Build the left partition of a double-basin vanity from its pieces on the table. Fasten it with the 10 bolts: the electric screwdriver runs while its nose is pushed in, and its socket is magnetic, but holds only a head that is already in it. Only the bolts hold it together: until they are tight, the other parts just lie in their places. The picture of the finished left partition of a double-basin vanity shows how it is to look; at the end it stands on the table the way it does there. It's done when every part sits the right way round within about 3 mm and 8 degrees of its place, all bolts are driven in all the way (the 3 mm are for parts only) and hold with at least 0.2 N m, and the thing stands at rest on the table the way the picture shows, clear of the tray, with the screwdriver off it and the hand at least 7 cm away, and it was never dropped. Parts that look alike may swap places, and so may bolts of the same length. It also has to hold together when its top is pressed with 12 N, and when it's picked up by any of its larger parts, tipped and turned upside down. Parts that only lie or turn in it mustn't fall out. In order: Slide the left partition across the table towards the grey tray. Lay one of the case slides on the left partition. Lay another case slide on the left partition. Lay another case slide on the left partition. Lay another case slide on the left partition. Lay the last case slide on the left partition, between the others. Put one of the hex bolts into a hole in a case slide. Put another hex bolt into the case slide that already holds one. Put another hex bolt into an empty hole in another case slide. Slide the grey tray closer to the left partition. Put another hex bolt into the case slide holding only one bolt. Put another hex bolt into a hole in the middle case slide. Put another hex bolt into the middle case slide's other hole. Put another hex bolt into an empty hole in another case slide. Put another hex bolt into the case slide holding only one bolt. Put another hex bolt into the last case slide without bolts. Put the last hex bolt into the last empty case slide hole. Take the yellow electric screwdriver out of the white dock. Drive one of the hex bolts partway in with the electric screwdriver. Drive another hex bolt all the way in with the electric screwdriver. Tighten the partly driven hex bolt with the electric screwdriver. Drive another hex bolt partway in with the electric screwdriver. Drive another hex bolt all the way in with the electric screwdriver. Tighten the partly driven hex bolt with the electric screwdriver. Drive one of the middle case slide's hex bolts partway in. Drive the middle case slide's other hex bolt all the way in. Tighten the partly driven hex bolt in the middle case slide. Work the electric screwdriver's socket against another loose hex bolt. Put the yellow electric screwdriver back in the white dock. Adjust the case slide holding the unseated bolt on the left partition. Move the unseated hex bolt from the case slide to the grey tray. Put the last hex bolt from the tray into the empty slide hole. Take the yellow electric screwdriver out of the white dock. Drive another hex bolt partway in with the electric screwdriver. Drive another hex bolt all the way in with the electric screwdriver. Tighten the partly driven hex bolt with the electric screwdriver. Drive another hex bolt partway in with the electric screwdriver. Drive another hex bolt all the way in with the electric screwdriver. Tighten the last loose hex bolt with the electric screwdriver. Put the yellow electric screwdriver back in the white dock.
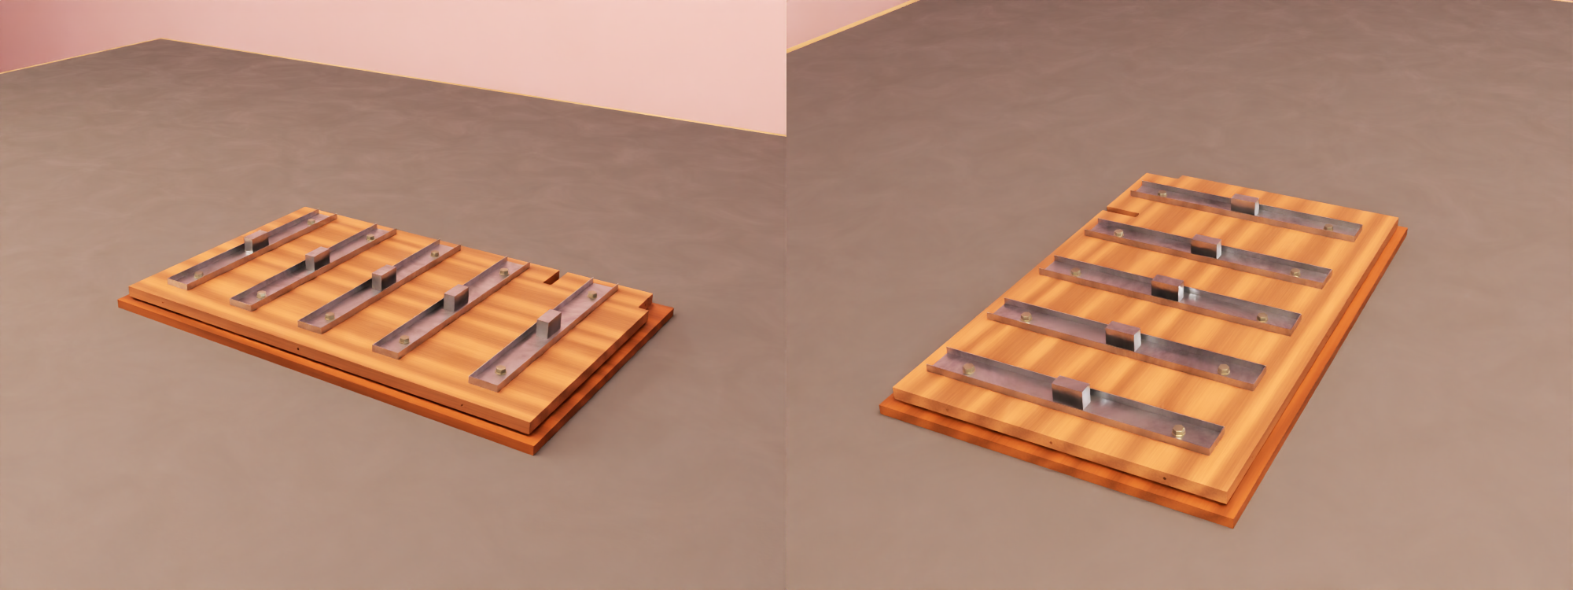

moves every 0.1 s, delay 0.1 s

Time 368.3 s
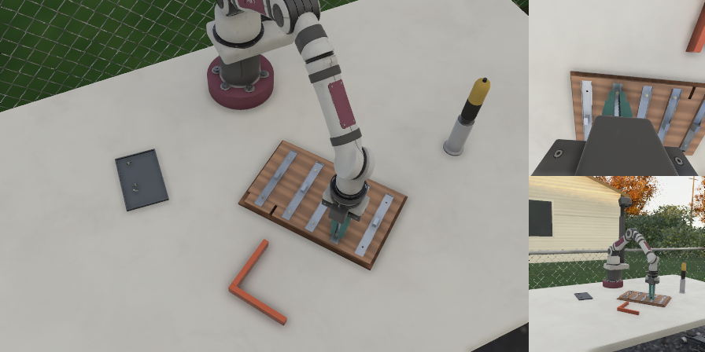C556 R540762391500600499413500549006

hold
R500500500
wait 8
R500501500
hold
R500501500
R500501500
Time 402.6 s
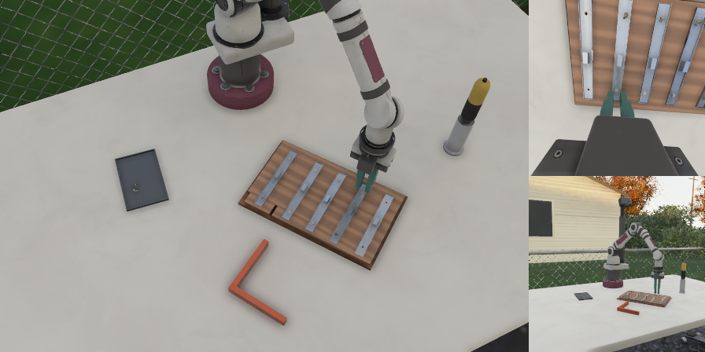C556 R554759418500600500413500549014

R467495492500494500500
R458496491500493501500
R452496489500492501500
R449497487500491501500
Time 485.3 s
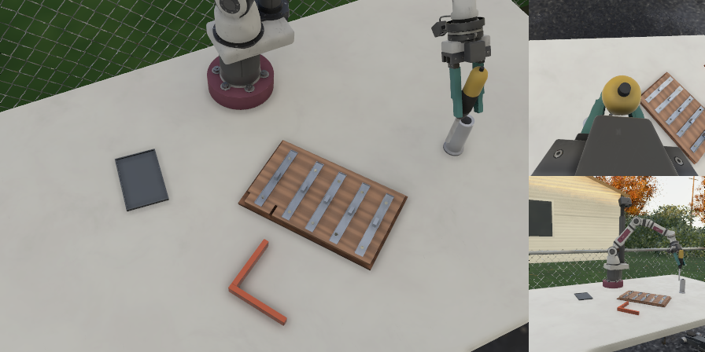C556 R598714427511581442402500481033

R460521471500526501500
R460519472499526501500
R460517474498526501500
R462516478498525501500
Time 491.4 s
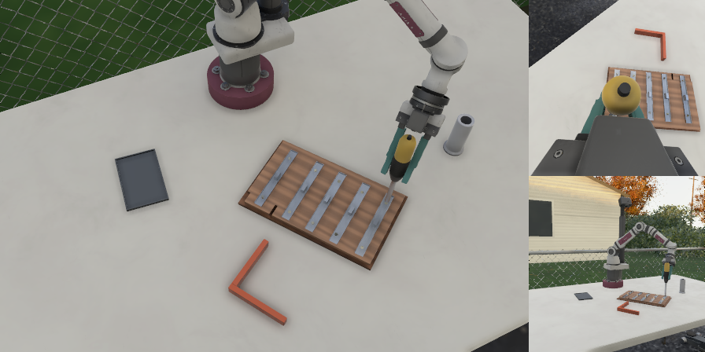C556 R565732406469579447413499549033

R500502500
R500501500
hold
R499500500
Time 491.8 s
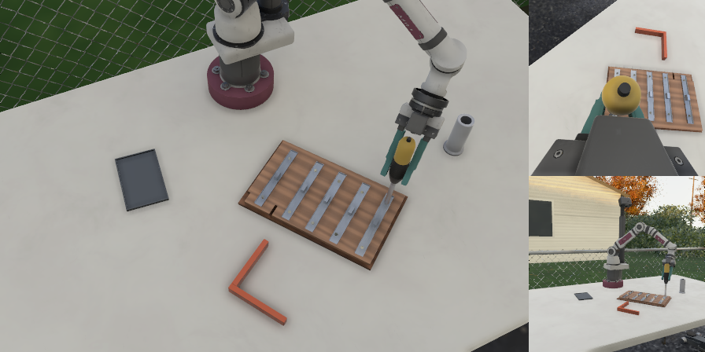C556 R565733406469579447413499549033

hold
R500500499
R500499499
R499499498502500499500
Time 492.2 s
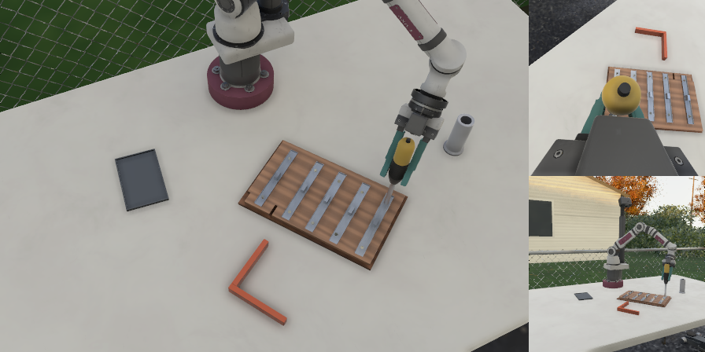C556 R565733406469579447413499550033

R497500495505500497500
R496501493507500496500
R496501492507500495500
R496502492507500495500
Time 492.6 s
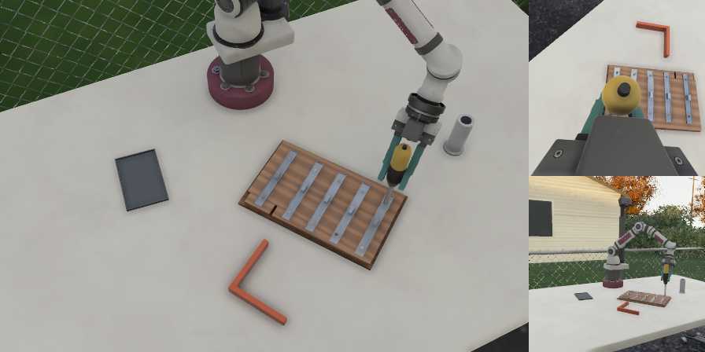C556 R564734403473584453413499549033

R495502492508500495500
R495502492508500495500
R496503493507500495500
R496504493507500496500
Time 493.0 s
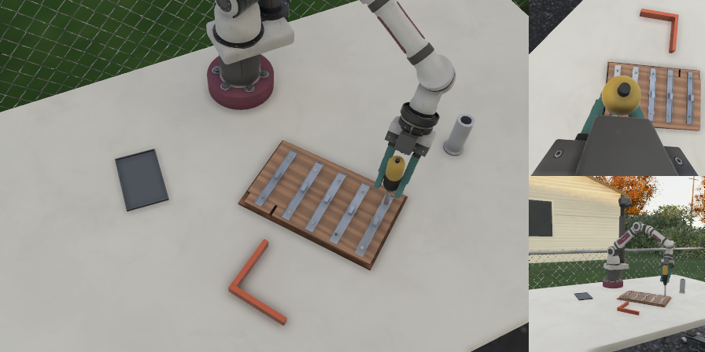C556 R561736400480591465413500550033

R496503492508500496500
R496504492508500495500
R496504493508500495500
R496504494507500495500
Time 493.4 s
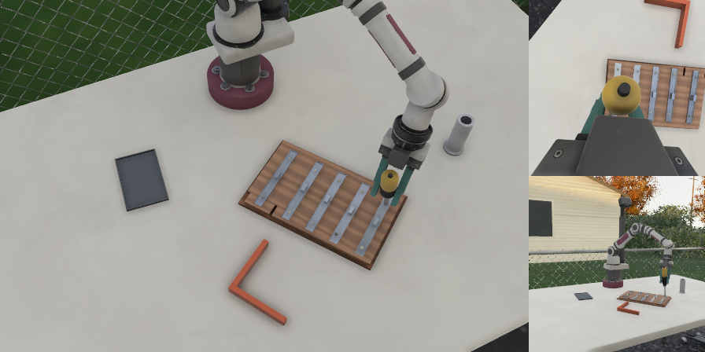C556 R560738396486596477413499550033

R496504495506500496500
R497503495505500497500
R498502496504500497500
R499502498503500498500
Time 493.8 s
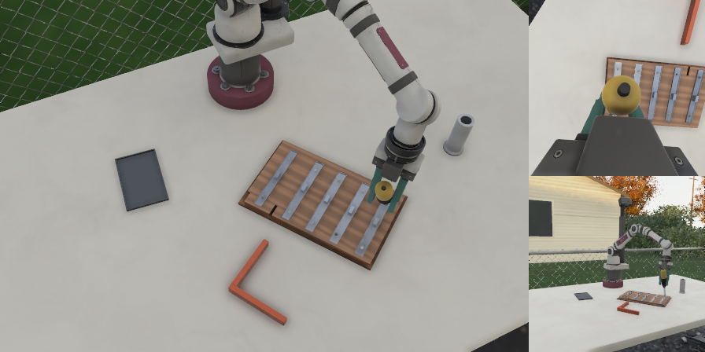C556 R558740394491598484413500549033

hold
hold
hold
hold
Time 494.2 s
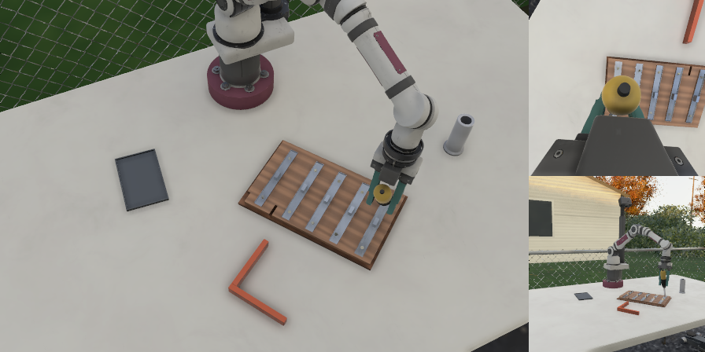C556 R558740394492599486413500550033

hold
hold
hold
hold
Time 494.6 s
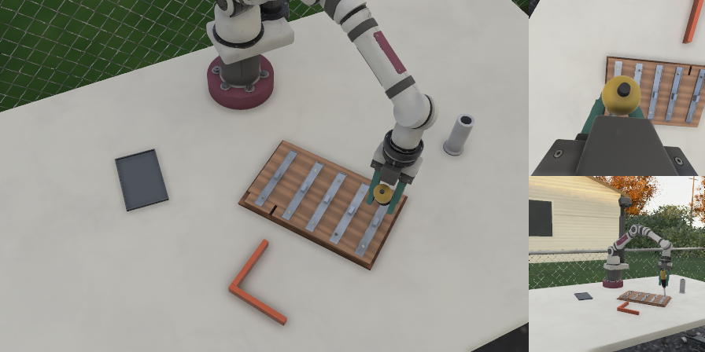C556 R558740394492599486413500549033

hold
R500499500499500500500
hold
hold
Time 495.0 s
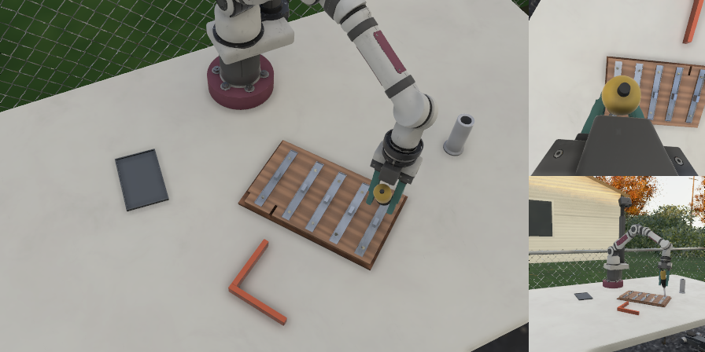C556 R558740394492599486413500549033

hold
hold
R500500500
hold
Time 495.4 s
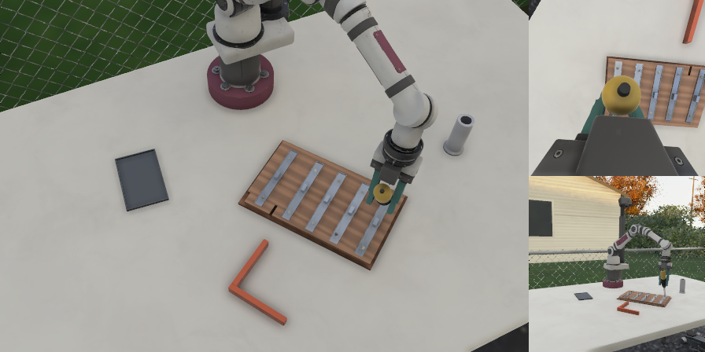C556 R558740394492599486413500549033

hold
hold
hold
hold
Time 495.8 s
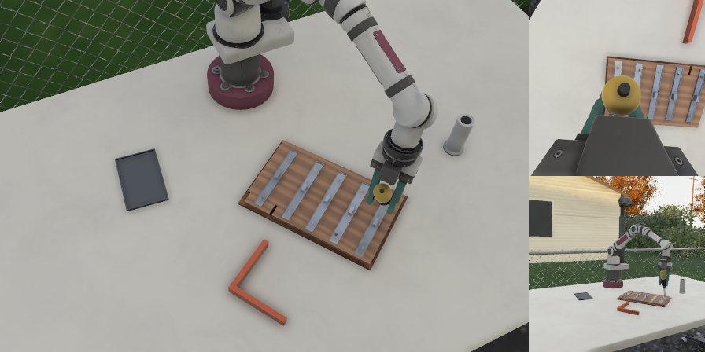C556 R558740394492599486413500549033

hold
hold
hold
hold
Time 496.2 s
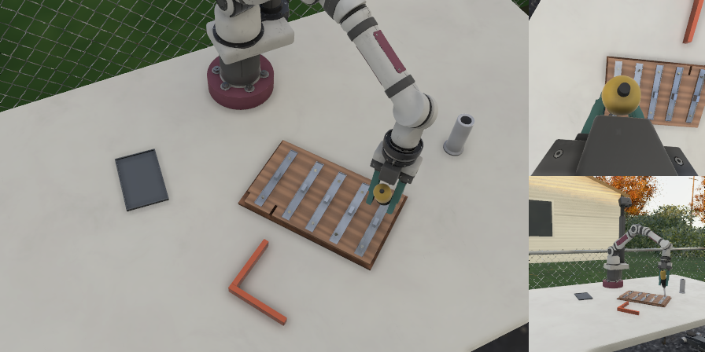C556 R558740394492599486413500549033

hold
hold
hold
hold
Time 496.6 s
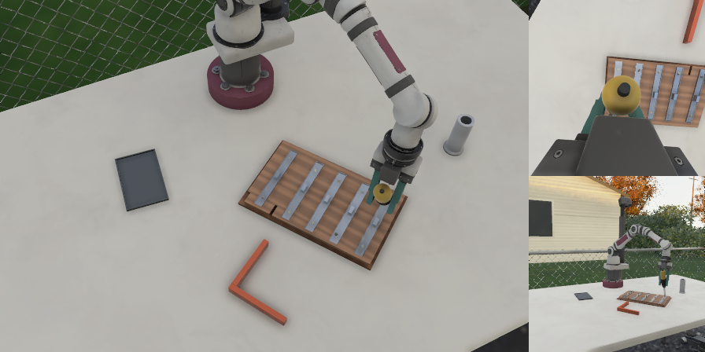C556 R558740394492599486413500549033

hold
hold
hold
hold
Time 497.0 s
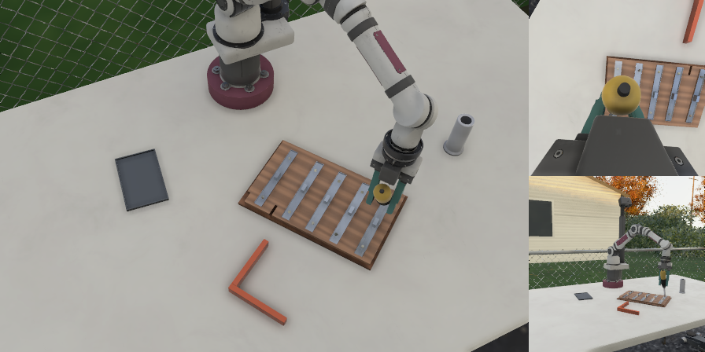C556 R558740394492599486413500549033

hold
hold
hold
hold
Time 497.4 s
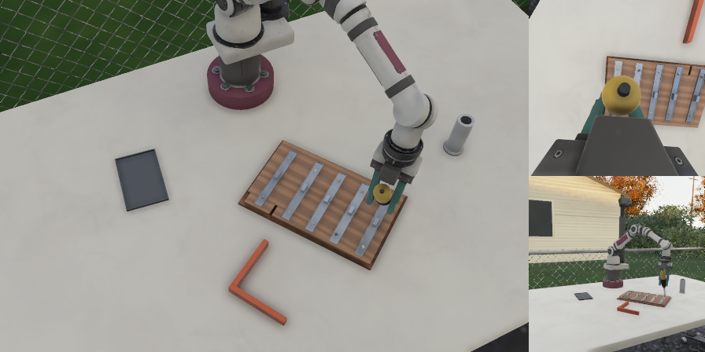C556 R558740394492599486413500549033

hold
hold
R501498501499500501500
R502497503497500502500
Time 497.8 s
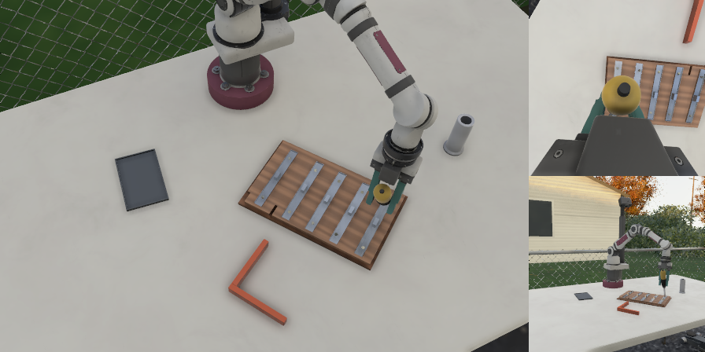C556 R558740394492599486413500549033

R502497505495500502500
R503496506494500503500
R504496507494500504500
R504496507493500505500
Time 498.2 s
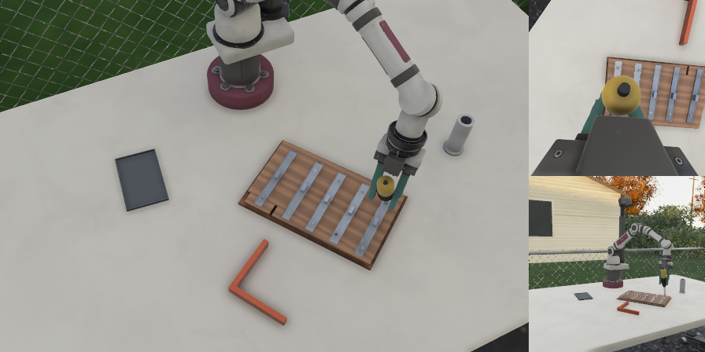C556 R560738397487596477413500549033

R504496508492500505500
R505496508492500505500
R505497508493500505500
R504497508493500504500
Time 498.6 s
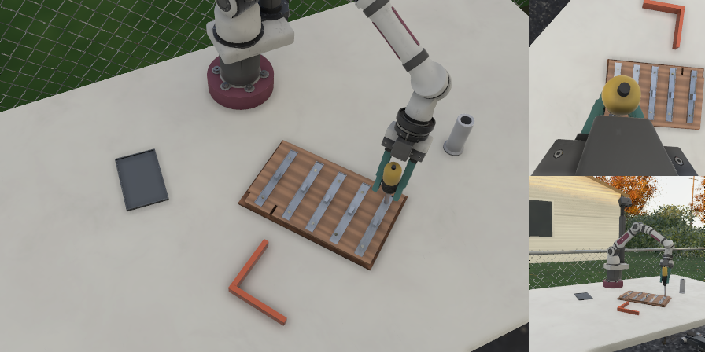C556 R561736400481592467413500549033

R504498508493500504500
R505498508492500505500
R505499509493501505500
R504499508493501504500
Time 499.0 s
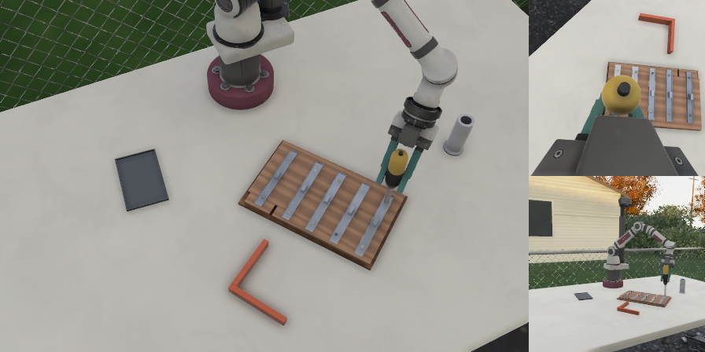C556 R564735404474585455413500550033

R504499507494500504500
R504500507494500504500
R503500506495500503500
R502500504497500502500
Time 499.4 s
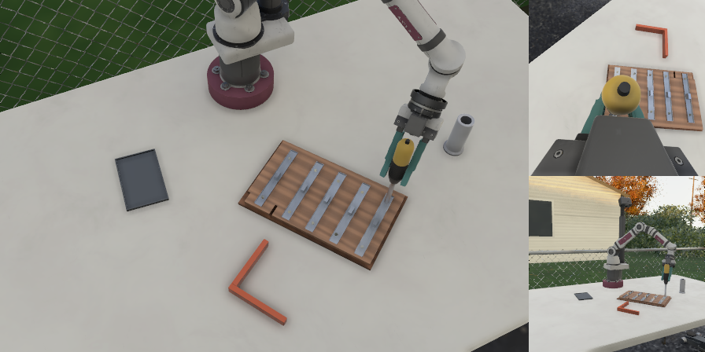C556 R565734407470579447413500550033

hold
hold
hold
hold
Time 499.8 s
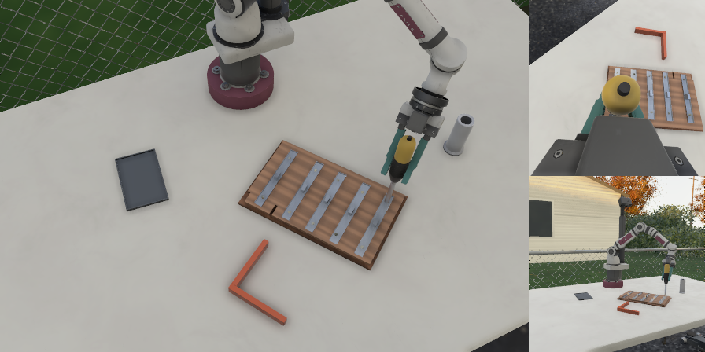C556 R566734407469578446413499549033

hold
hold
R500502500
R500503501
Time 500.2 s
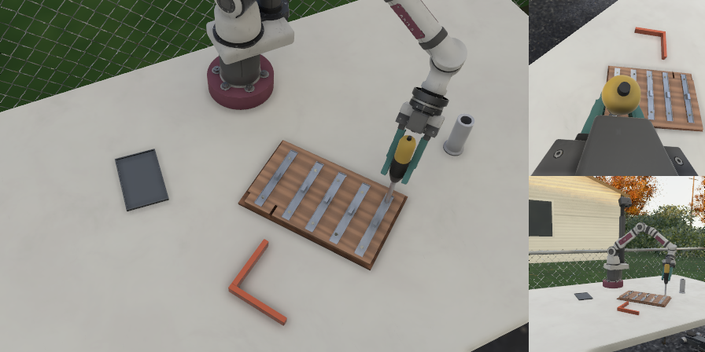C556 R566734407469578446413499549033

R500504501
R500505500
hold
hold
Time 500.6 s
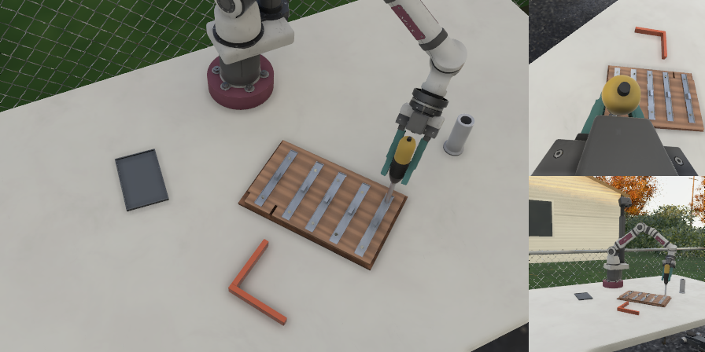C556 R566734407468578446413499550033

R499503500
hold
hold
hold
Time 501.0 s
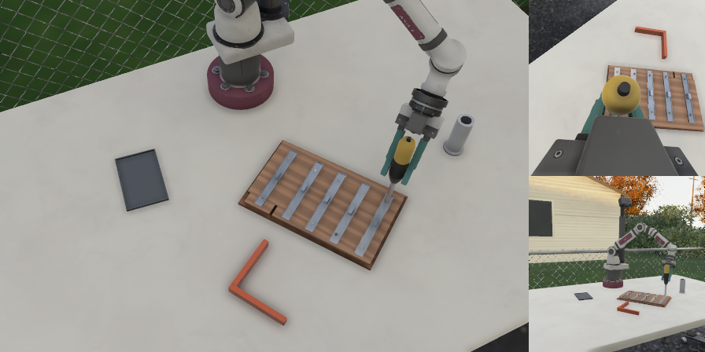C556 R566734407469578446413500550033

hold
hold
R500502500
R500499500500498500500
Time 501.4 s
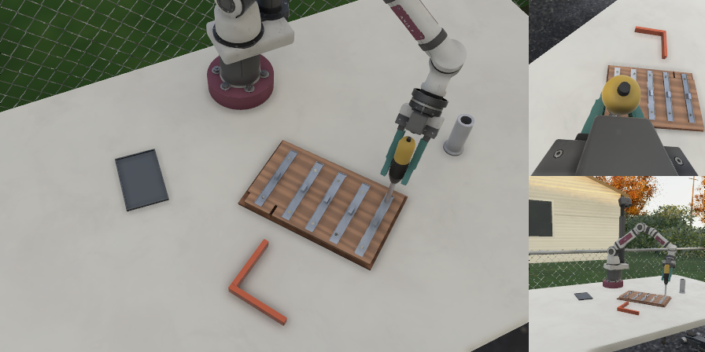C556 R566735407469578446413500550033

R500497500500496500500
R500498500
R500497500501499500500
hold
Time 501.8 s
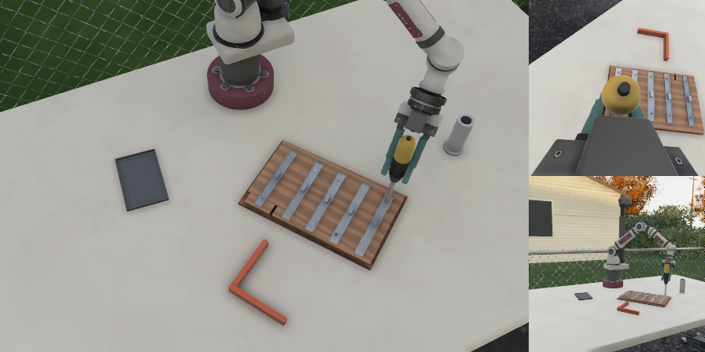C556 R566734407471578445411500546033

R500496500
hold
R500497500
R500496500
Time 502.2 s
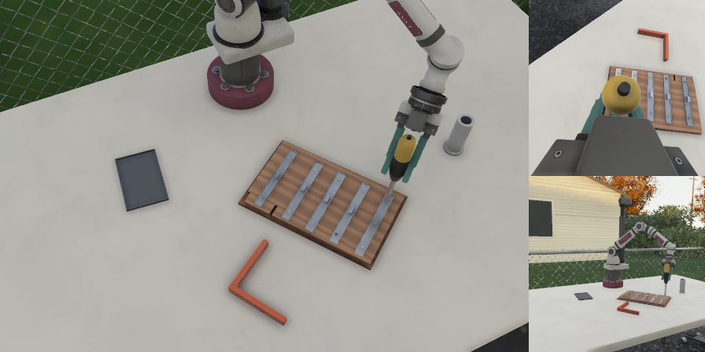C556 R566733407471578445411499546033

R500494500
R500491500
R501489501
R501489503
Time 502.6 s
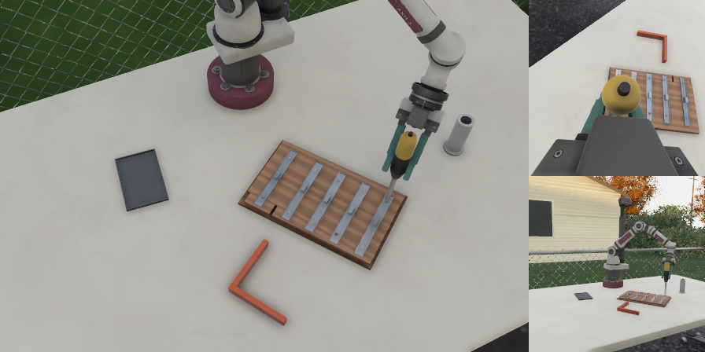C556 R566729407471578445411499546033

R501491504
R501495503
hold
hold
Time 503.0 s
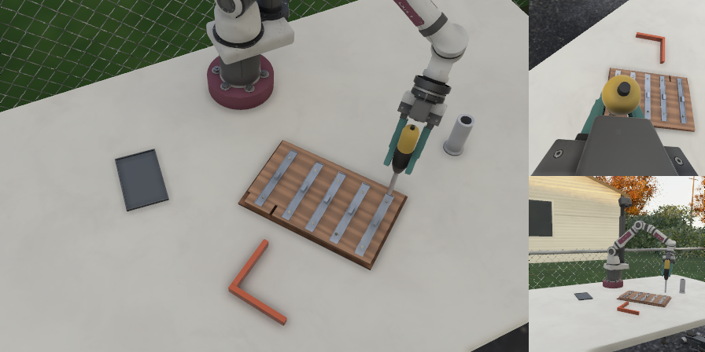C556 R566727408471578445411499546033

hold
hold
hold
hold
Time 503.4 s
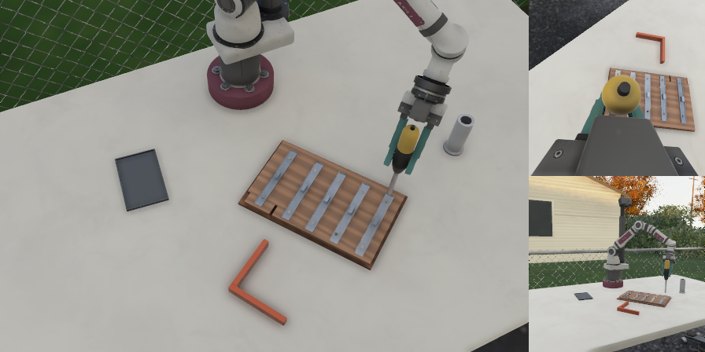C556 R566727408471578445411499546033

hold
hold
hold
hold
